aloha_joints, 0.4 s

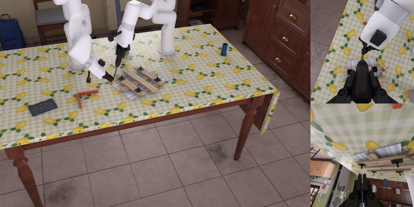R joints -3 -3 8 146 71 44 44, 465 -184 890, 20 67 -72, -98 16 -13, 2. L joints 23 9 24 102 7 52 -28, 457 -106 1048, 9 -32 -94, -94 -33 2, 31. Camera 1942 -414 1961, -72 25 -65, 31 95 3
[0.395, 0.161, 0.414, 1.789, 0.124, 0.901, -0.492, 0.35, -0.055, -0.050, 0.144, 2.541, 1.238, 0.765, 0.775, 0.02]

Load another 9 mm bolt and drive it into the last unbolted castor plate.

[0.394, 0.159, 0.414, 1.789, 0.126, 0.902, -0.493, 0.00, -0.053, -0.066, 0.146, 2.547, 1.244, 0.762, 0.787, 0.00]
